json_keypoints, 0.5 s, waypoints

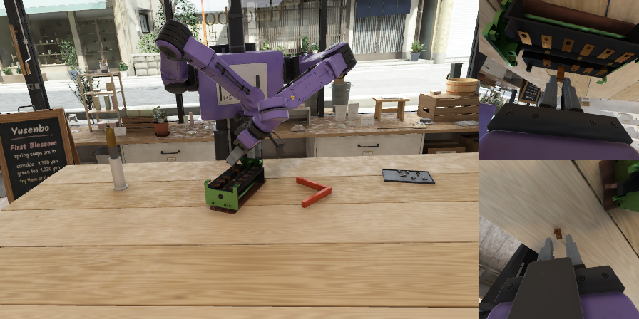R 246 15 52, 0 -1 -100, 68 -73 0, 26. L 455 -88 120, -38 -54 -76, 82 -57 0, 14. Base. Camera 1412 -186 475, -93 12 -35, 14 99 -6
{"right": {"points": [245.8, 16.1, 171.8, 229.9, 32.4, 51.7, 261.4, -1.5, 51.9]}, "left": {"points": [500.4, -23.7, 210.2, 469.0, -97.7, 119.6, 441.5, -78.5, 119.6]}, "base": [0.0, 0.0, 0.000]}

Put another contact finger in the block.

{"right": {"points": [245.8, 16.1, 171.8, 229.9, 32.5, 51.7, 261.4, -1.5, 51.9]}, "left": {"points": [499.9, -24.4, 200.7, 467.3, -97.6, 110.1, 442.2, -80.0, 110.1]}, "base": [0.1, 0.0, 0.000]}
